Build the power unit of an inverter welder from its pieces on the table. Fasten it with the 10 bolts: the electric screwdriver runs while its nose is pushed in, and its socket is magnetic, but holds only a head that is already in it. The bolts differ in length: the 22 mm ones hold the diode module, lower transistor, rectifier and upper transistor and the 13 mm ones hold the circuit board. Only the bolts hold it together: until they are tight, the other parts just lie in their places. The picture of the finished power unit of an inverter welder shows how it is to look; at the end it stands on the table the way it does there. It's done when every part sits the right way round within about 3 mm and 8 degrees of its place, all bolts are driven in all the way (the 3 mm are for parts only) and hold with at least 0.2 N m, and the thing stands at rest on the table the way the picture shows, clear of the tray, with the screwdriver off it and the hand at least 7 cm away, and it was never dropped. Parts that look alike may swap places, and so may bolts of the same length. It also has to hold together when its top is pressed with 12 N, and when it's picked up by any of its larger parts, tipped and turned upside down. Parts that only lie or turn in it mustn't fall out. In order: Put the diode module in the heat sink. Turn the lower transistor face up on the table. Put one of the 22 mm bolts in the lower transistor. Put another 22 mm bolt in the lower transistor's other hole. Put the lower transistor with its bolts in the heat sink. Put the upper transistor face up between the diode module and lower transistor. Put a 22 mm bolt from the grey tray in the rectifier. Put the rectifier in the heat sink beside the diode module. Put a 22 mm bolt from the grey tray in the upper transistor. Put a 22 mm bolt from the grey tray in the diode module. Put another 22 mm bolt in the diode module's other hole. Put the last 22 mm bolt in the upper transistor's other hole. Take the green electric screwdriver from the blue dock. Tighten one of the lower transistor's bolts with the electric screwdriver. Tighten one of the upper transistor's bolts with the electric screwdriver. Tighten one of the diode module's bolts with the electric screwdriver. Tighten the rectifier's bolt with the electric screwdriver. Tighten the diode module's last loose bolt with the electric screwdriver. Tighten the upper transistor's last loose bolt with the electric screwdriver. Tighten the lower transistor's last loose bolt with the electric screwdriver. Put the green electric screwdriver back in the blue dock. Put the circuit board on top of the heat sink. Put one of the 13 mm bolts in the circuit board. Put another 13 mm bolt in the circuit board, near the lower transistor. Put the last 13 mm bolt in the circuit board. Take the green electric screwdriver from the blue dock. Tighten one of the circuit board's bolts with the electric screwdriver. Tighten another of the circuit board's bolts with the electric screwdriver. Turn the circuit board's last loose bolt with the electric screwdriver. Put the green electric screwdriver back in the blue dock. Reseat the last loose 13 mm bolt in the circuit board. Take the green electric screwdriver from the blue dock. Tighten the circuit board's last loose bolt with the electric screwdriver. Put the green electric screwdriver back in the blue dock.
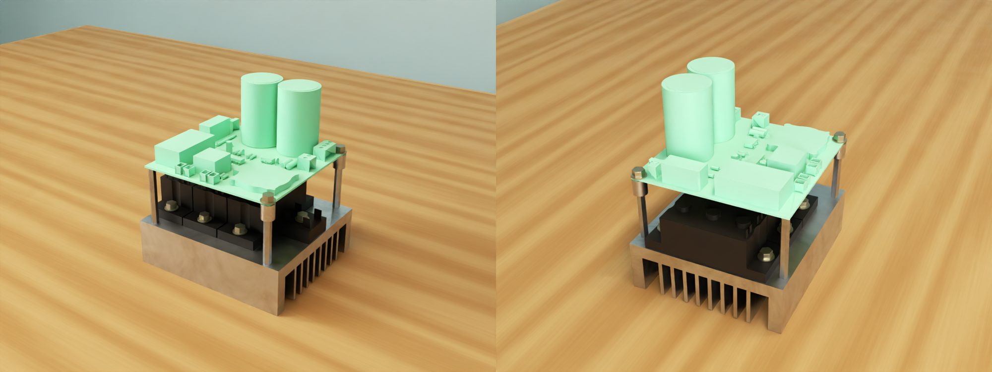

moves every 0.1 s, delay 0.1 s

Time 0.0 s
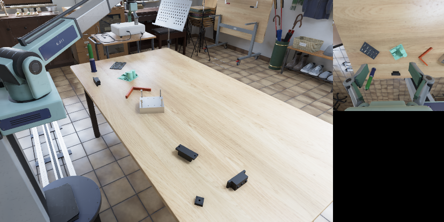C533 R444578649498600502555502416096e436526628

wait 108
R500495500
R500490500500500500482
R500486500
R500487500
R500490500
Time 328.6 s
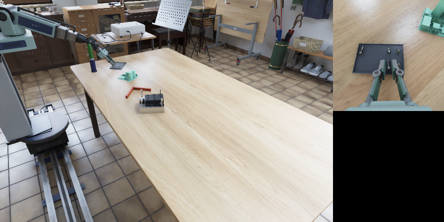C533 R395659667568574497495501400015e334606666

R500506500
hold
hold
hold
hold
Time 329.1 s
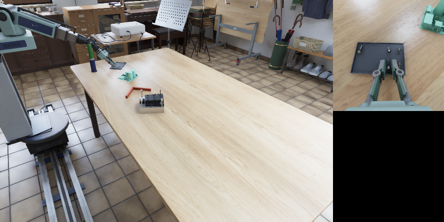C533 R395661667568574498495501400015e334608666

hold
hold
hold
hold
R500500500500500500493
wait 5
R500500500500500500496
hold
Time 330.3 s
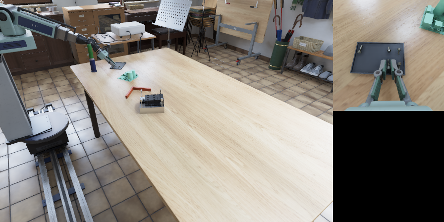C533 R395661667568574498495501400011e334608666

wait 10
R500499500
R500490500
R500480499500501501500
R501474496501502507500
R502475493501502513500
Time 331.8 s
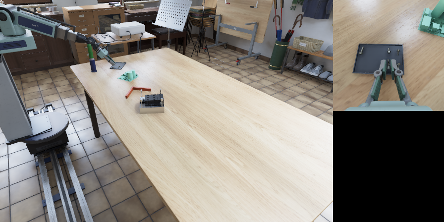C533 R395657667567574497494501400011e334606666

R503479491501502518500
R503482490502502520500
R503484490502503521500
R504485489502503522500
R505485489502504522500
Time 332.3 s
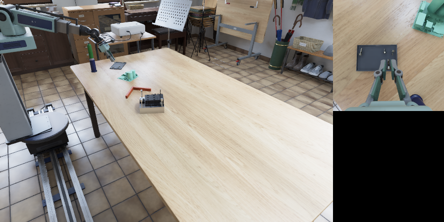C533 R396649663546589497490502400011e345592663

R506486488503504522500
R507485485503506521500
R508486480503507520500
R510487473503510519500
R512490465503512517500
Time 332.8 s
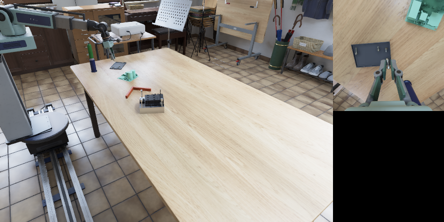C533 R398642657517599499482502402011e363582658

R517492457503516513500
R521494451503518510500
R523495447502521506500
R523498446501521503500
R523501445500522500500
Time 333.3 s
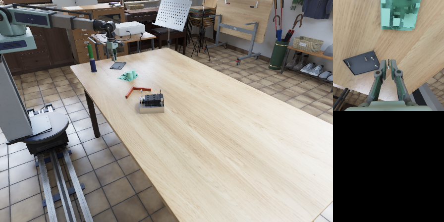C533 R405639638500600502458502409011e381579641

R523505446499521499500
R522509448498519498500
R520513453498516498500
R516512462497512498500
R512510471498509498500
